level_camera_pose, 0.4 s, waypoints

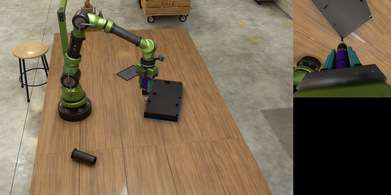R 24 954 1322, -4 100 -4, 80 1 -60, 37. Camera 1902, 2 61 79, 100 -3 0
R506738580496600496580501440037

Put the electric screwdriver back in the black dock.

R506738581496600496580501440029
